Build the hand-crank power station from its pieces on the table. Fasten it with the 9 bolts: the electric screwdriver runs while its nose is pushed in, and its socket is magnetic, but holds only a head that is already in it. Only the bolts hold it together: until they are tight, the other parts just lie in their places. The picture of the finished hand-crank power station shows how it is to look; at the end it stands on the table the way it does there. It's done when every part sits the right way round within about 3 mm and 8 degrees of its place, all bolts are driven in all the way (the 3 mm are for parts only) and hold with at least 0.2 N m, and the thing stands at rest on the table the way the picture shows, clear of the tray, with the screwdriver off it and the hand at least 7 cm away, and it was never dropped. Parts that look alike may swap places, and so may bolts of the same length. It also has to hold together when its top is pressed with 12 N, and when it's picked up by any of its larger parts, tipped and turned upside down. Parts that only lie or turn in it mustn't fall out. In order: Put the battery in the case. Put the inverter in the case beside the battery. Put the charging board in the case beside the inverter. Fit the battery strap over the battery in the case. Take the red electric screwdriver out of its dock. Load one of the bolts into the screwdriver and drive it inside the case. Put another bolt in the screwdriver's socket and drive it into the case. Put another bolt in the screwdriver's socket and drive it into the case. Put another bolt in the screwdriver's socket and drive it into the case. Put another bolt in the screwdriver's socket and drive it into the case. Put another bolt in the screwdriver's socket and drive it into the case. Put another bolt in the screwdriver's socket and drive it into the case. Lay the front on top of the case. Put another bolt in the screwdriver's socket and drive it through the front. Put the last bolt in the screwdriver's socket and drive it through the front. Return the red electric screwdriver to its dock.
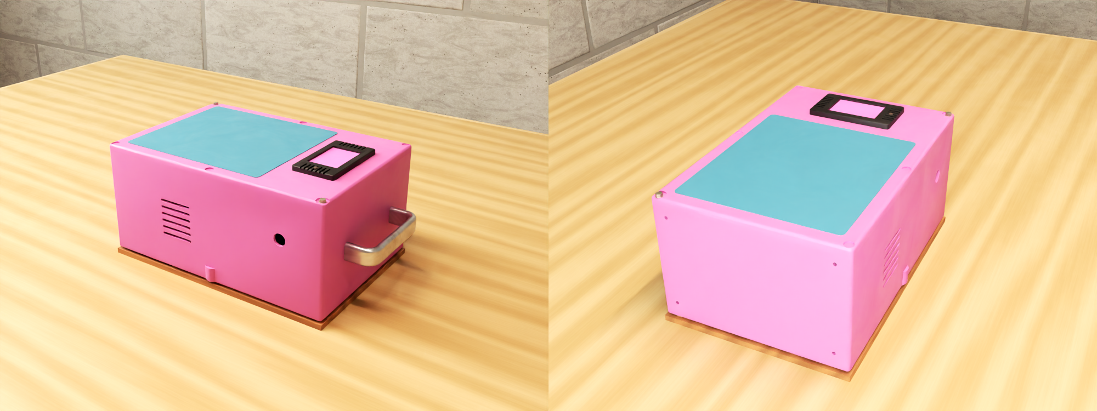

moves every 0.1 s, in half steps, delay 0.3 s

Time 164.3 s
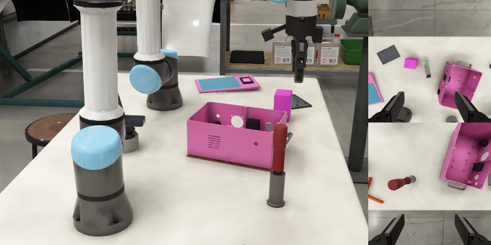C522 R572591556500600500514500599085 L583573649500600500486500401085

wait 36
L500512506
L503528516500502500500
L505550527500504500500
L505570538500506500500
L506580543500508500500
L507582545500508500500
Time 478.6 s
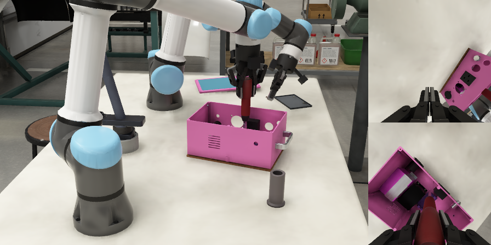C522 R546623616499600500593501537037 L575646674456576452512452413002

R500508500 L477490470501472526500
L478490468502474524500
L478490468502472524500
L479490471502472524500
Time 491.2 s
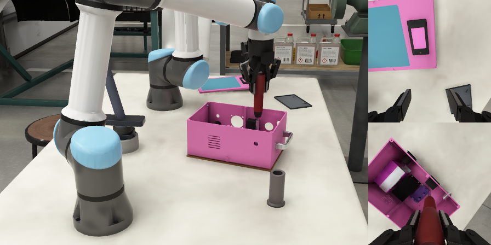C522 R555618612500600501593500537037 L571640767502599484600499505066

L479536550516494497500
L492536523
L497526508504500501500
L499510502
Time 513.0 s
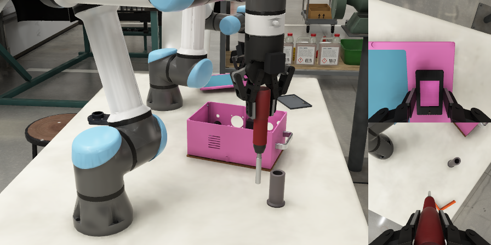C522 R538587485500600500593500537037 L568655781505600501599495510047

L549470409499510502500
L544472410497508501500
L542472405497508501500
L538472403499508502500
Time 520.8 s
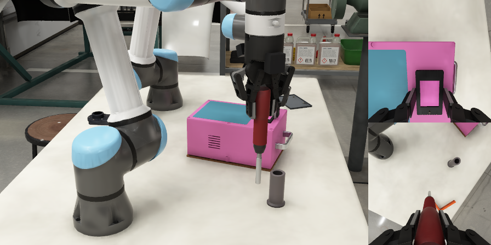C522 R538587485500600500593500537037 L560634599501600499592499460048

hold
hold
hold
hold
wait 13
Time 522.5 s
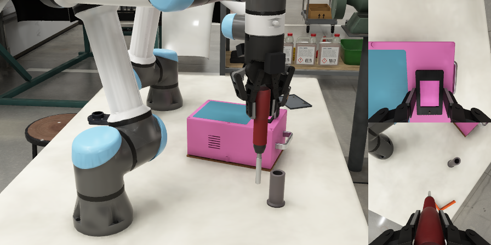C522 R538587485500600500593500537037 L560634599501600499592499460048

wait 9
L500502500501500503500
hold
hold
hold
L500502500500500500515
hold
hold
hold
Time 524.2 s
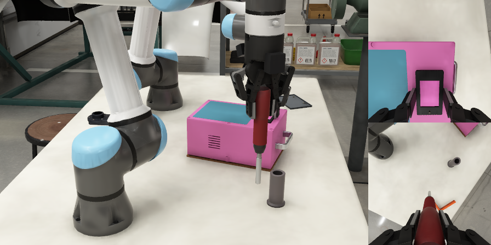C522 R538587485500600500593500537037 L560634599501600499592499460048

L500500500
hold
L500498500
L500482500
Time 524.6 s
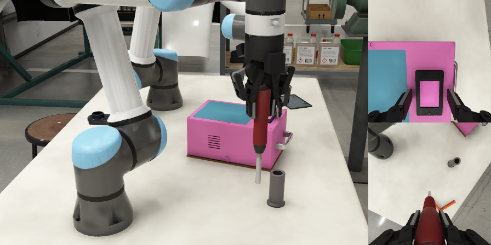C522 R538587485500600500593500537037 L560634599501600499592499460063

L500460500500500500460
L506448513500508500460
L515450529501516503460
L524472545501524503483
L530500558500532500500
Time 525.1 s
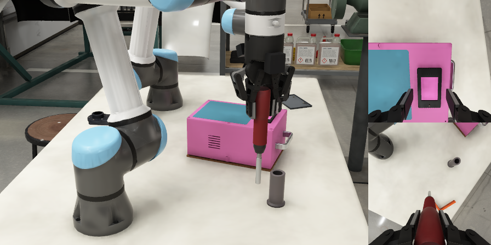C522 R538587485500600500593500537037 L561627600501600499591499458030

L531518567500536500500
L533520568500538500500
L534520568500538500500
L534520570500536500500
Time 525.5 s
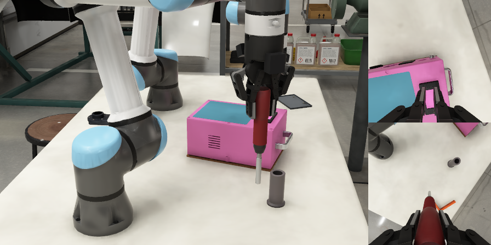C522 R538587485500600500593500537037 L566625612500600499579499439014

L533516568501536498500
L533518568503538499500
L531518565503536499500
L533518568500536500500
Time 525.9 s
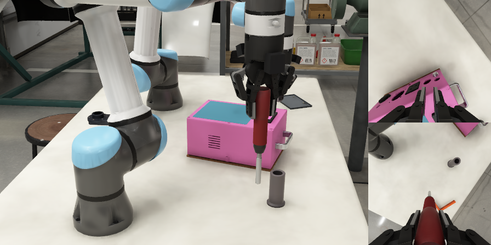C522 R538587485500600500593500537037 L574629628500600499558499419014

L534518568500538500500
L533520568502536501500
L531520567503536499500
L533520568501538498500
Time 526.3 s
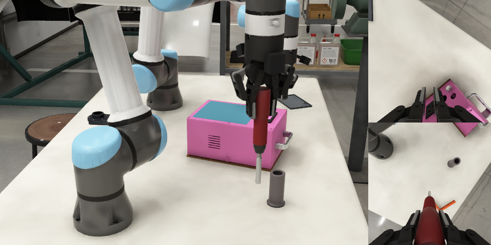C522 R538587485500600500593500537037 L581633643500600499533499406014

L533518566500536500500
L533518568500536500500
L533518566501536498500
L533518568503538499500
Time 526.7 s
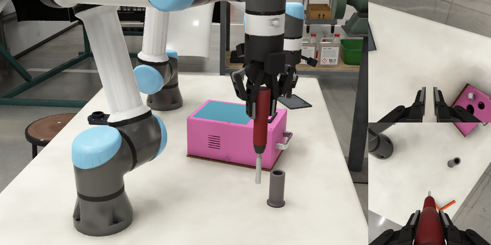C522 R538587485500600500593500537037 L588638658500600499505499400014

L533518568502538501500
L533518568500536500500
L533520566501536498500
L533520568501536498500
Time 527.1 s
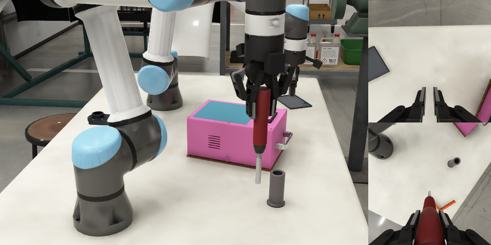C522 R538587485500600500593500537037 L595642673499600499477499403014

L533518568500536500500
L533518568502538501500
L533520568503538499500
L533518568501536498500
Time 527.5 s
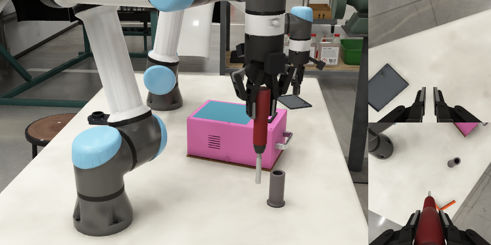C522 R538587485500600500593500537037 L602646688500600499451499413014

L533518566500536500500
L533518566500536500500
L531522567501536498500
L530522562501534498500
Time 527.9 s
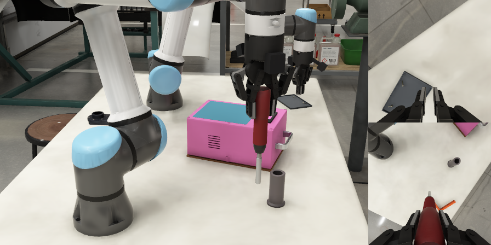C522 R538587485500600500593500537037 L610650702499600499428499430014

L523524547503526499500
L513524528503516499500
L506516513500508500500
L502506505500502500500
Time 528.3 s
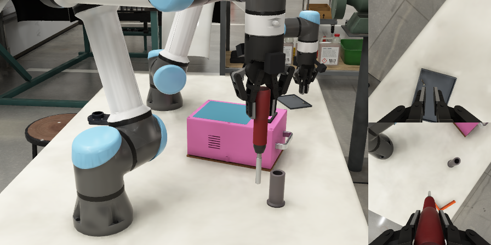C522 R538587485500600500593500537037 L616655715500600500413500450014

hold
hold
hold
hold
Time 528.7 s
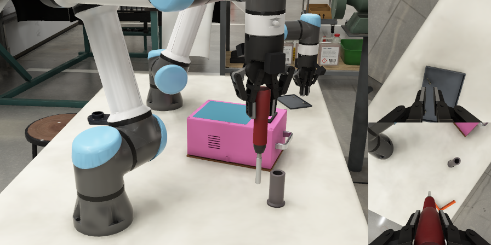C522 R538587485500600500593500537037 L616657717500600500412500453014

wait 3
L500502500
L500510500
L501520498
L501524498
L500522500498502499500
L500520500
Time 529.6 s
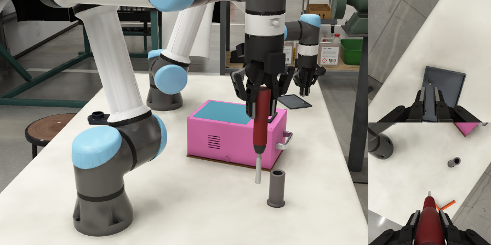C522 R538587485500600500593500537037 L616658717500600500412500453014

L498516499500500500500
L500510500
L500506500
L500504500
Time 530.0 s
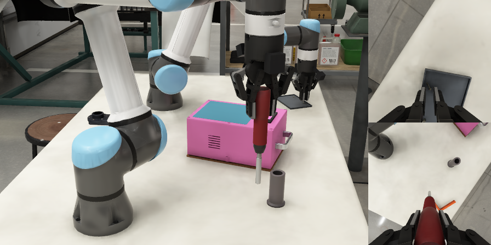C522 R538587485500600500593500537037 L616663717499600499412499453014

L498502499
L492500497
L488500493
L484500492
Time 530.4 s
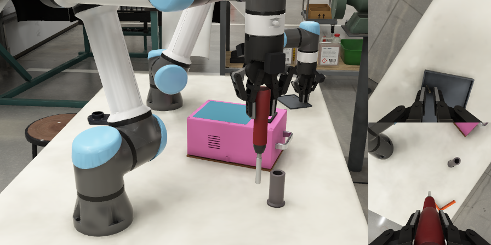C522 R538587485500600500593500537037 L616665717500600500412499453014

L484500492
L486498493
L489498494
L494498498
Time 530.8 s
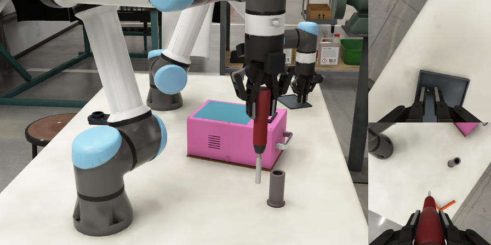C522 R538587485500600500593500537037 L613665716500600500412500453014

L498494499
L503484497
L507476494
L510476489
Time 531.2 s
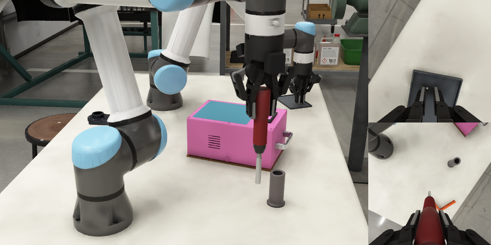C522 R538587485500600500593500537037 L612664715500600500412500453014

L512480485
L509488488
hold
hold
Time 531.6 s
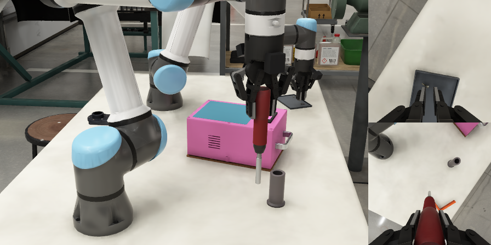C522 R538587485500600500593500537037 L613659713500600500412500453014

hold
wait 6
L502500501500498500496
L502500501500488500500
L501498503500476500500
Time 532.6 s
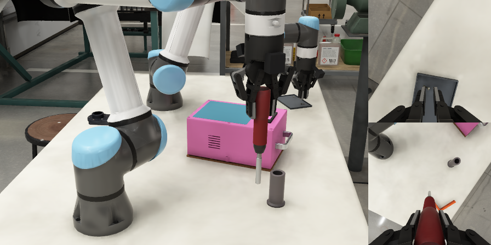C522 R538587485500600500593500537037 L614658712500600500412499453014

L503496503501468498500
L504496501501466498500
L504496501500466500500
L503496503500464500500
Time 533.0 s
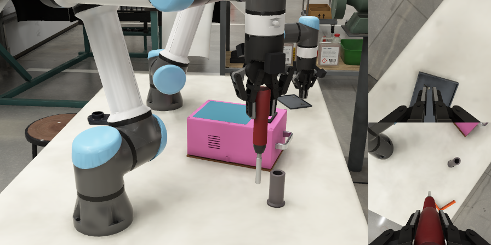C522 R538587485500600500593500537037 L614658712500600500420500440010

L503498503500464500500
L503498503498464499500
L503496503498464499500
L504496501500464500500
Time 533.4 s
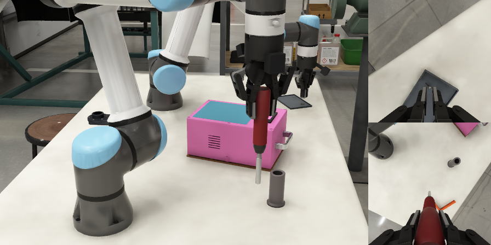C522 R538587485500600500593500537037 L615657713501600500440500420010

L504496501500464500500
L503496503500464500500
L503496503500464500500
L504498501500464500500
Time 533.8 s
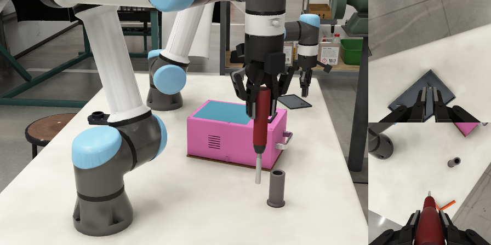C522 R538587485500600500593500537037 L616657713501600499464500407010

L504502501500464500500
L501504503500466500500
L501510503500474500500
L501514503500484500500
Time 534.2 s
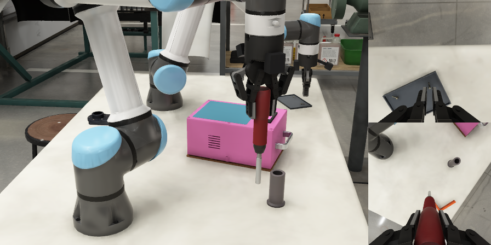C522 R538587485500600500593500537037 L617656714501600499491500400010

hold
L500502500501498498500
hold
hold
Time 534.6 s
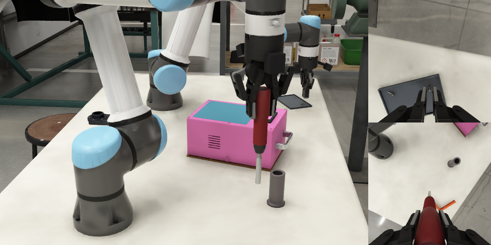C522 R538587485500600500593500537037 L617658714501600500505500400010

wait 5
L500510500500502500500
L500520500
L500524500
L502522501500502500500
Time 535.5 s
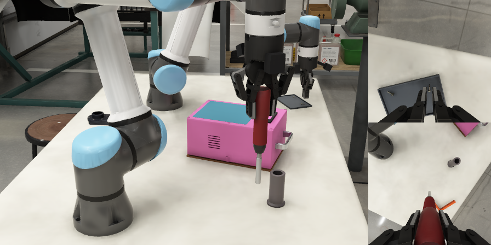C522 R538587485500600500593500537037 L617659714502600500505500400010

L500520500
L500514500
L500510500
L500506500
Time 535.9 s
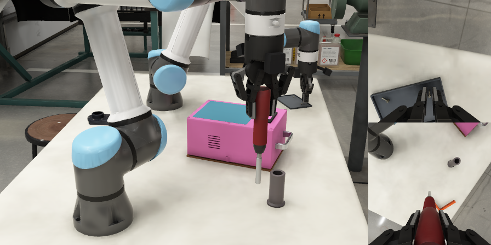C522 R538587485500600500593500537037 L617664714502600500503500400010

L500504500
L500504500
L500504500
L500502500500500500490
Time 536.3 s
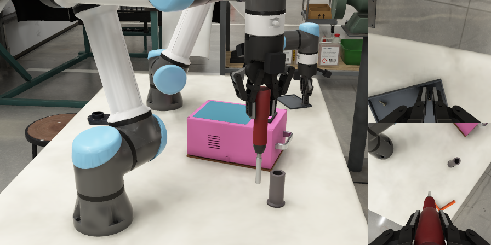C522 R538587485500600500593500537037 L617665714502600500503500400010

L500502500
hold
hold
hold
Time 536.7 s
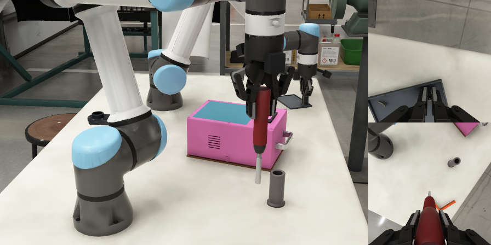C522 R538587485500600500593500537037 L617665714502600500503500400000

hold
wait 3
L498508499500500500514
L498508499500500500504
hold
